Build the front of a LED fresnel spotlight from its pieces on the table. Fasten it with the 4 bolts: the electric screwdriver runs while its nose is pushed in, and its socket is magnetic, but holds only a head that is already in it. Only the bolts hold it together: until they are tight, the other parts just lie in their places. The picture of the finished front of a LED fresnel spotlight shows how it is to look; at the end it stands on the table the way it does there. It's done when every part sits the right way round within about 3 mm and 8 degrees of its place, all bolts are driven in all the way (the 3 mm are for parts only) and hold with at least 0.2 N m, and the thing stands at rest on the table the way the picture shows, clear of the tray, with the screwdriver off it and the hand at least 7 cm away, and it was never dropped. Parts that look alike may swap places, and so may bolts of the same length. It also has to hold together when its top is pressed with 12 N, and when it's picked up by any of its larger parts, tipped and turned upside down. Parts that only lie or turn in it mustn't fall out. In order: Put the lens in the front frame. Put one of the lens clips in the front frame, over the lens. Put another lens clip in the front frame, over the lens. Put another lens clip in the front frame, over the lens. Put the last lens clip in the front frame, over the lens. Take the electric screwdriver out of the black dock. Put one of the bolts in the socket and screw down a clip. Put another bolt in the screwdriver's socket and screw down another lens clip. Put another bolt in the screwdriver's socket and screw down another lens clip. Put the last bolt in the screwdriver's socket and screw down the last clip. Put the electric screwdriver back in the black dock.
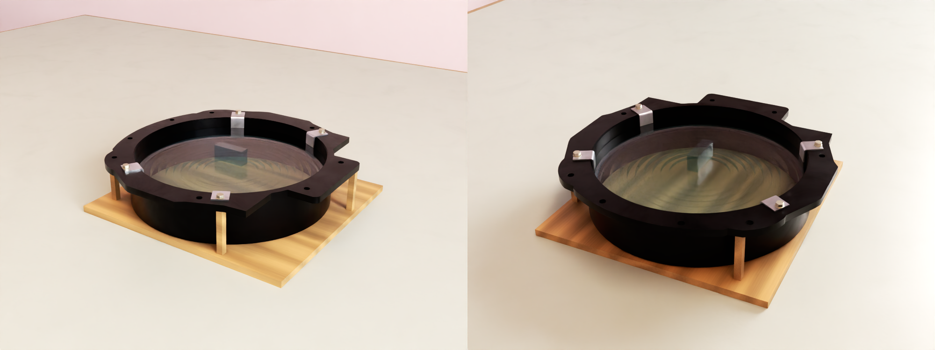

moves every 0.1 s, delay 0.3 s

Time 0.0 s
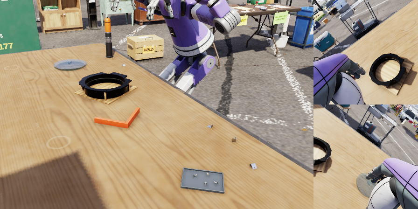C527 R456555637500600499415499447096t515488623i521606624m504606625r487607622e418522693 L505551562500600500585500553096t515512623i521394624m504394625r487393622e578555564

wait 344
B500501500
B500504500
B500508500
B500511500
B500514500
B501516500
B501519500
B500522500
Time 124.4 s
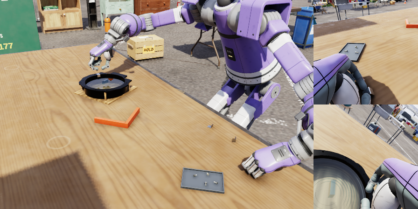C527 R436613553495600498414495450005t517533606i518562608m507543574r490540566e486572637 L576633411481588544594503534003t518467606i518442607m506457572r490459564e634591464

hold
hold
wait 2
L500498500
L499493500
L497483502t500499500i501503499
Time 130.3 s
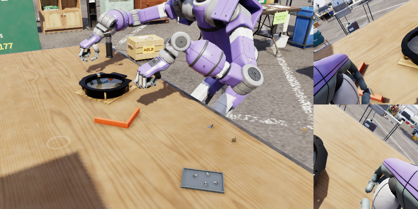C527 R416613584495600498414495450005t517533606i518562608m507543574r490540566e466572668 L492607491488598513589505545001t518466606i518443608m507457568r490458561e587595492

L491501508499499500500
L481502516497499499500
L473504523496499498500
L464505529496498498500
L460506531495497497500
L459504533494497497500
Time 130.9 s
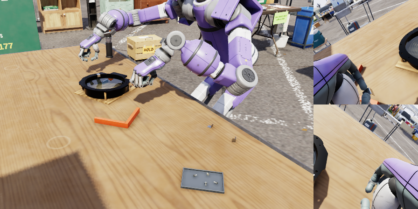C527 R416613584495600498414495450005t517533606i518562608m507543574r490540566e466572668 L487608495489599511589505545001t518466606i518443608m507457568r490458561e582597493

L460502533494498498500
L463502530495498498500
L466503527496498498500
L475503521497499499500
L485503513498499500500
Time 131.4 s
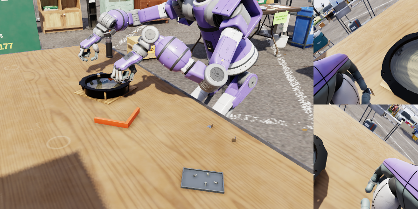C527 R416613584495600498414495450005t517533606i518562608m507543574r490540566e466572668 L466610511494600502587504549001t518466606i518443608m507457568r490458561e557598501

L493502505
L498501501
hold
hold
hold
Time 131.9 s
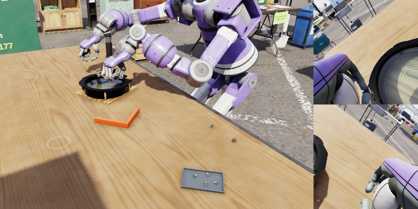C527 R416613584495600498414495450005t517533606i518562608m507543574r490540566e466572668 L457611518496600498586505550001t518466606i518443608m507457568r490458561e544597508

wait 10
L499505501
L498511501
L498516502500501500500
L499517502
L499515501
L500512500
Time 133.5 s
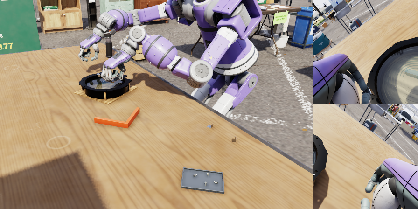C527 R416613584495600498414495450005t517533606i518562608m507543574r490540566e466572668 L456613518496600498586505550001t518466606i518443608m507457568r490458561e545598509

L500506501
L500502500
hold
L500500500
hold
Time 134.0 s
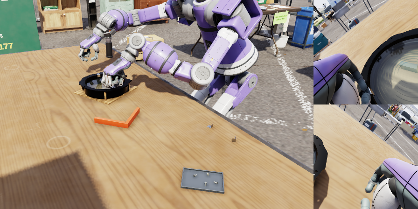C527 R416613584495600498414495450005t517533606i518562608m507543574r490540566e466572668 L456620519496600498587505549001t518466606i518443608m507457568r490458561e547600510

hold
L500501500
L500502500
L500503500
L499503500
L499503500
L500500500
hold
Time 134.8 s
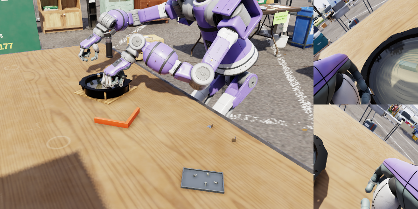C527 R416613584495600498414495450005t517533606i518562608m507543574r490540566e466572668 L456621519496600498587505549001t518466606i518443608m507457568r490458561e547601510

hold
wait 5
Lt500499500
L500500499
L501500498m500500501r500501501
L501500497i500502499
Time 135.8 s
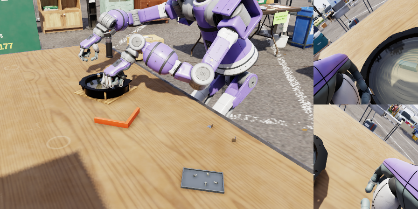C527 R416613584495600498414495450005t517533606i518562608m507543574r490540566e466572668 L456621519496600498587505549001t518466606i518443608m507457568r490458561e547601510

L501500497m500500502r500500502
L502500497i500501499r500500501
L503500496t500499500i500501500m500500501
L503500495t499500500i500500501m500500499r500500499
L503500495t499501500i500499500
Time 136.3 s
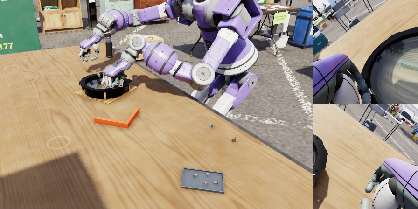C527 R416613584495600498414495450005t517533606i518562608m507543574r490540566e466572668 L456621518496600498587505549001t518466607i518444608m507457570r490459562e547601510

L503500495t499502500i500498499
L502500496t500503500i500497499
L502500496t500503500
L502498497
L501494498
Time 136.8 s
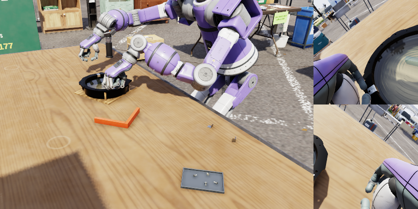C527 R416613584495600498414495450005t517533606i518562608m507543574r490540566e466572668 L458621516496600498587505549004t518468607i518442608m507457569r490459562e549601509

L500488499t500499500i499498500m500500502r500501502
L500483501t500498500m500500503r500501503
L500482501m500500504r500500503
L499486501r500500502
L499492500
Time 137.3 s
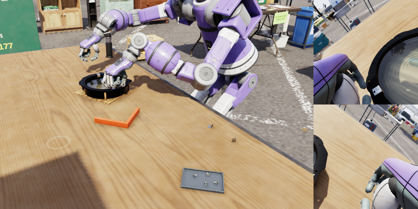C527 R416613584495600498414495450005t517533606i518562608m507543574r490540566e466572668 L458617514496600498587505550007t518469607i518439608m507457570r490460563e549600508

Lr500500501
Lm500499501
hold
hold
hold
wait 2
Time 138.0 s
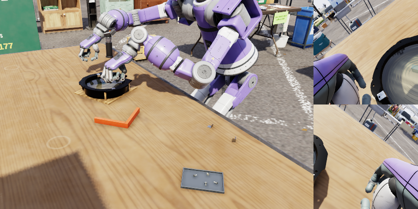C527 R416613584495600498414495450005t517533606i518562608m507543574r490540566e466572668 L458612515496600498587505549006t518468607i518438608m507456574r490460566e547598507

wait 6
L500501501t500501500i500499500
L498504504
L496507508499500501500t500503500i500497500
L495509509
L495509509
L497506505
L499502502
hold
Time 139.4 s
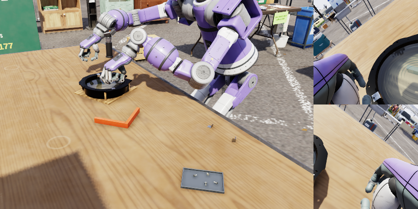C527 R416613584495600498414495450005t517533606i518562608m507543574r490540566e466572668 L457615517495600497587506549010t518470607i518435608m507456574r490460566e546599509

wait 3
L500503499
L499507499
L499510500
L499509501
L500505500
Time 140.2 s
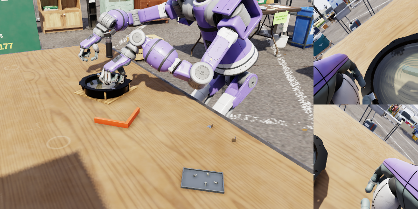C527 R416613584495600498414495450005t517533606i518562608m507543574r490540566e466572668 L456617518495600497587506549011t518471607i518435608m507456574r490460566e546600510

hold
hold
hold
hold
hold
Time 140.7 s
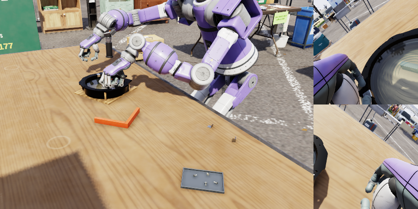C527 R416613584495600498414495450005t517533606i518562608m507543574r490540566e466572668 L456620518495600497587506549011t518471607i518435608m507456574r490460566e547601510

L500501500
L500502501
L501503501
L501503500
L500503500
L500500500
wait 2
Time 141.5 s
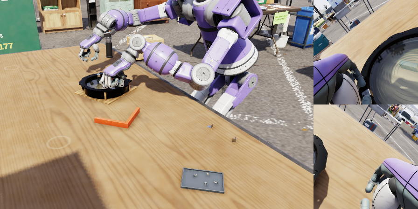C527 R416613584495600498414495450005t517533606i518562608m507543574r490540566e466572668 L456621519495600497587506549011t518471606i518435608m507456574r490460566e547601511

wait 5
L499501499
Lt499501500
L498501499
L498501499
L498500498
L498500498
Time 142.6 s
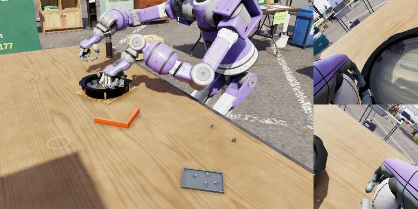C527 R416613584495600498414495450005t517533606i518562608m507543574r490540566e466572668 L456621518495600497587506549011t517471606i518435608m507456574r490460566e547601511

hold
hold
L501498500t501500501
L501496501
L501493501t501500500
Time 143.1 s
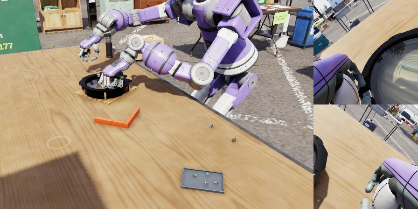C527 R416613584495600498414495450005t517533606i518562608m507543574r490540566e466572668 L455621518495600497587506549012t517472606i518435608m507456574r490460566e546601511

L501491499
L506488493501500498500
L509487488502500496500
L509489488502500496500
L506494491
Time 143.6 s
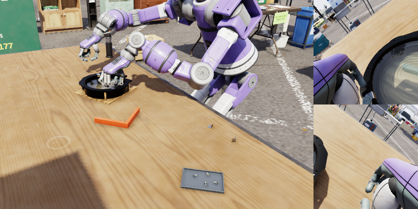C527 R416613584495600498414495450005t517533606i518562608m507543574r490540566e466572668 L456617517496600497587505550012t518472607i518435608m507456574r490460566e546600510

hold
L501499499
hold
hold
hold
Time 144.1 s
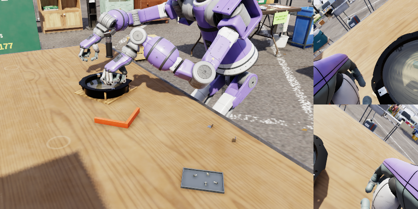C527 R416613584495600498414495450005t517533606i518562608m507543574r490540566e466572668 L459614513499600499587501550012t518472607i518435608m507456574r490460566e547598507

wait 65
Li500500501
Lt500503506i498494508
Lt500515515i497481516
Lt500529517i498468515
Lt498533510i500469506
Lt499524502
Lt498512498
Li500498499
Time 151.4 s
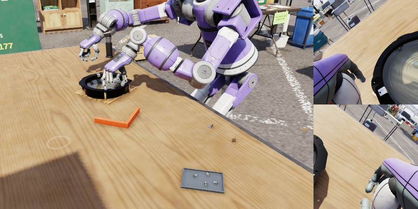C527 R416613584495600498414495450005t517533606i518562608m507543574r490540566e466572668 L459614513499600499587501550048t518494624i515406626m507456574r490460566e547598507

hold
hold
hold
hold
L502500499501501499500t500495501i500505500
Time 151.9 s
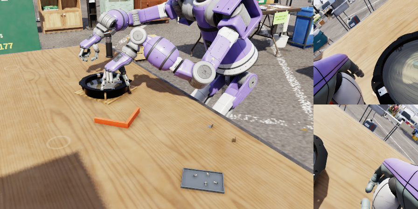C527 R416613584495600498414495450005t517533606i518562608m507543574r490540566e466572668 L459614513499600499587501550070t515512623i515398625m507456574r490460566e547598507

L507500496500503499500t500490501i500510500
L517501490500506500500t500488501i500509500
L528503484500510500500t500487500
L537504478500514500500t499488500i499507499
L542503475500517500500t499488500i499510500
L545503473501519500500t500488500i500511500
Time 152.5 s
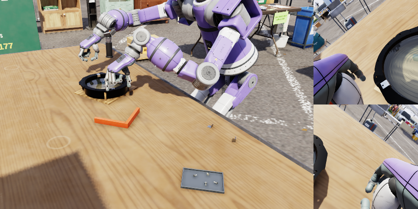C527 R416613584495600498414495450005t517533606i518562608m507543574r490540566e466572668 L466614510500600499591500542051t516498625i516410626m507456574r490460566e554599503

L546503472501520500500t500489500i500511500
L546502471501519499500t500491500i500512500
L546502471500519499500t500491500i500513500
L546502471500519499500t500491500
L546503472501519500500t500490500i500507500
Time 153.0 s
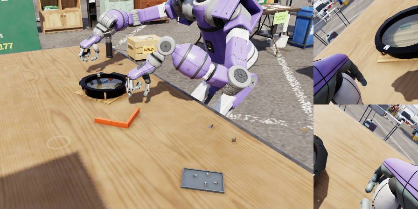C527 R416613584495600498414495449005t517533606i518562608m507543574r490540566e466572669 L486616498499600499599501514027t515482624i515425626m507456574r490460566e576597494

L546503472501519500500t500494499i501510498m499500499
L545504472500518499500t501484495i503520494m500500497r500500497
L545503472500518499500t502478491i504523490
L546503471501519499500t502486495i502512495m500500497r500500497
L547503471501520500500t500508503i498487504m500500502r500500503
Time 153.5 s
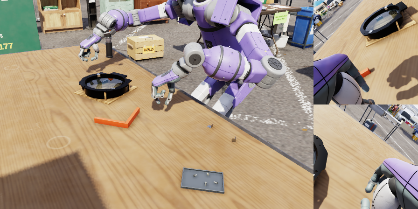C527 R416613584495600498414495449005t517533606i518562608m507543574r490540566e466572669 L513617483500600499597500477001t515466623i516445624m506456573r490460565e607583488

L546503472500520500500
L543504475500517499500
L538505478500513499500
L530506482500509499500
L520507487
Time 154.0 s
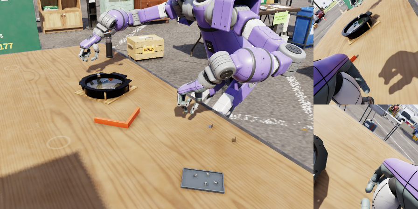C527 R416613584495600498414495449005t517533606i518562608m507543574r490540566e466572669 L535618470499600499585500448004t515467624i516440625m507456574r490460566e618574488

L511506493
L505503498
hold
hold
hold
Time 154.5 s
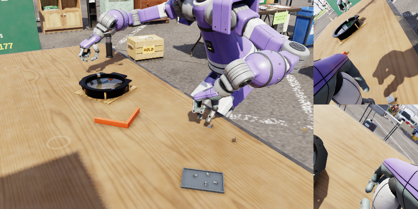C527 R416613584495600498414495450005t517533606i518562608m507543574r490540566e466572669 L546621463500600500580500439007t515469624i516438625m507456574r490460566e622572489

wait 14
L501502503
L503506507
L505510512
L507513517
L506513515e510505508
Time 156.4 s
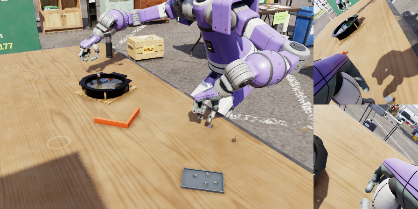C527 R416613584495600498414495450005t517533606i518562608m507543574r490540566e466572668 L547622464500600500580500439007t515469624i516438625m507456574r490460566e622572490

L503510507
L502506501
L503503498
L504501496
L504501496
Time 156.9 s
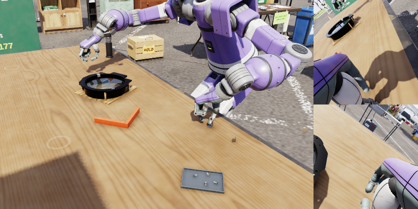C527 R416613584495600498414495450005t517533606i518562608m507543574r490540566e466572669 L549627470500600499580500440007t515469624i516438625m507456574r490460566e626575493

L503501497
L503501498
L503502498
L503502498
L503502498
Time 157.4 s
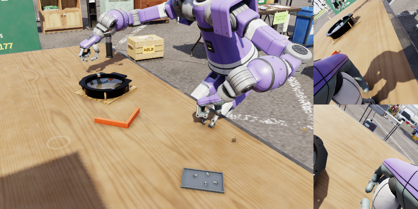C527 R416613584495600498414495450005t517533606i518562608m507543574r490540566e466572668 L551628469500600500580500440007t515469624i516438625m507456574r490460566e627575494

L503502498
L503502498
L503501498
L503500498t499502501
L502499498
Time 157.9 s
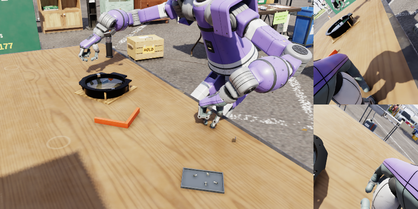C527 R416613584495600498414495450005t517533606i518562608m507543574r490540566e466572668 L552629468500600500580500440005t515467624i516438625m507456574r490460566e627576494

L501496498
L500492498
L498487495
L495482490
L494484488
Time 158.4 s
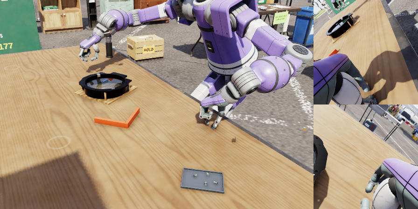C527 R416613584495600498414495450005t517533606i518562608m507543574r490540566e466572668 L553628467500600500580500440007t515469625i516438625m507456574r490460566e627576494

L494490489
L496495494
L498498497
hold
hold
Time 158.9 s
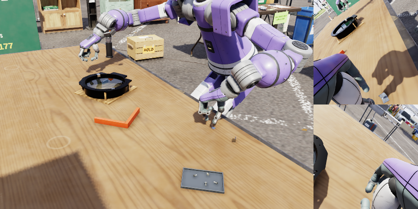C527 R416613584495600498414495450005t517533606i518562608m507543574r490540566e466572668 L551621462500600500580500440007t515469625i516438625m507456574r490460566e625571491

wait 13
L501501501
L503504504
L505508507
L507513509
L507516509500501500500
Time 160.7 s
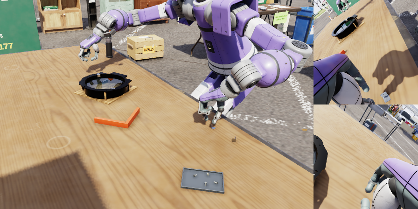C527 R416613584495600498414495450005t517533606i518562608m507543574r490540566e466572668 L551621462500600500580500440007t515469625i516438625m507456574r490460566e624571490

L505514506
L502510503
hold
hold
Lt501498500i500501500
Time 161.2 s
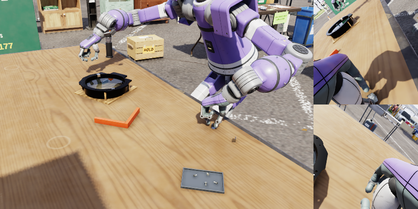C527 R416613584495600498414495450005t517533606i518562608m507543574r490540566e466572668 L554628466500600499579500439007t515469625i516438625m507456574r490460566e627575494

Lt500493500i500505500
hold
Lt500494500i501505500
Lt500494500i500505500
Lt500494500i500505500
Lt500497499
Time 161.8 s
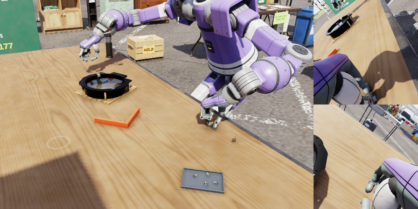C527 R416613584495600498414495450005t517533606i518562608m507543574r490540566e466572668 L554628466500600499579500439000t515464625i516442626m507456574r490460566e627576494

Lt501494498i501506498m500501499r500500498
Lt501493497i501507497m500500497r500500497
Lt501492498m500500497r500500497
Lm500500497r500500497
Lm500500497r500500497
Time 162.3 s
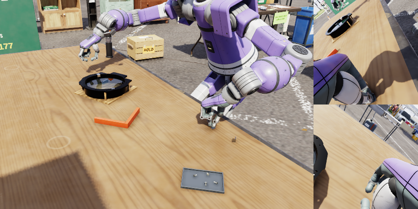C527 R416613584495600498414495450005t517533606i518562608m507543574r490540566e466572668 L554628466500600499579500439000t515459625i516447626m507456574r490460566e627576494

Lm500500497r500500497
Li501507498m500500497r500499498
Lt500494498r500499498
L499497501
L498492502
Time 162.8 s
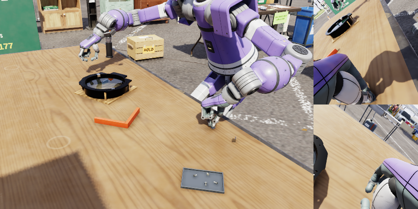C527 R416613584495600498414495450005t517533606i518562608m507543574r490540566e466572668 L554628466500600499579499439000t515458625i516446626m507456568r490460561e627576494

L494484505t501494498
L488476510500498500500e500489496
L479475517500495500500
L470482525501492500500
L462489530501490501500
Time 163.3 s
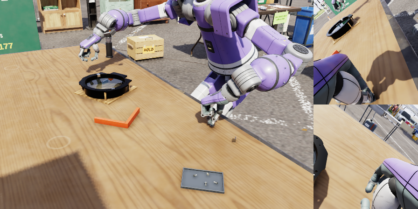C527 R416613584495600498414495450005t517533606i518562608m507543574r490540566e466572668 L553625467500600499579499439000t515458625i516446626m507456567r490459559e627575494

L459494533501489501500
L458496534501488501500
L460496532501489501500
L459495533501489502500
L458496533501489502500
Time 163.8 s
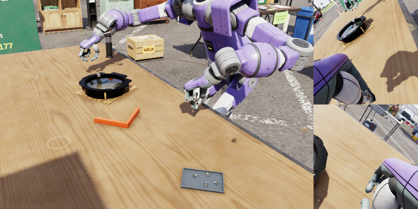C527 R416613584495600498414495450005t517533606i518562608m507543574r490540566e466572668 L534616481500600500588500452000t515458625i516446626m507456567r490459559e623567488

L457496534500488502500
L457496533500488501500
L458495534500489501500
L458495535500489502500
L460495534500489502500
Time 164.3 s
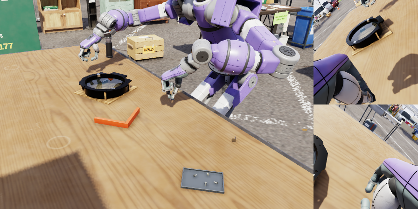C527 R416613584495600498414495450005t517533606i518562608m507543574r490540566e466572668 L515615496499600501595501469000t515458625i516446626m507456567r490459559e611577486

L461495533500489501500
L460495534500489501500
L459495534500489501500
L460495532500489501500
L461495532500489501500
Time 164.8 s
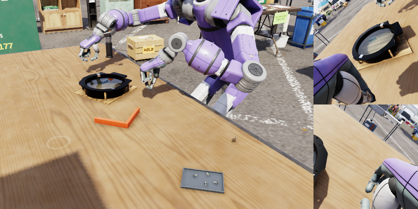C527 R416613584495600498414495450005t517533606i518562608m507543574r490540566e466572668 L493612513497600501599503489000t515458625i516446626m507456567r490459559e585592490

L462495531500489501500
L465496529500491501500t502494498
L472497523500493501500
L481498515500495501500
L491499508499497501500t501494498
